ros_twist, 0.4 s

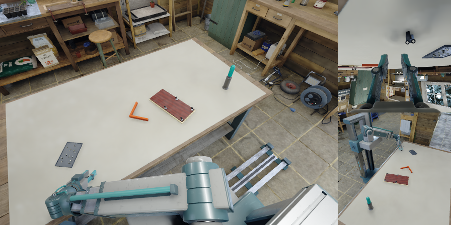R 452 328 53, 58 -40 -71, 56 83 -1, 28. Base. Camera 18 130 902, 51 -33 -79, -54 -84 0

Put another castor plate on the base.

twist: {linear: {x: -0.005, y: 0.058, z: -0.014}, angular: {x: -0.10, y: -0.22, z: 0.56}}
gripper: {position: 0.027}
cmd_vel: {linear: {x: 0.000, y: 0.000}, angular: {z: 0.000}}
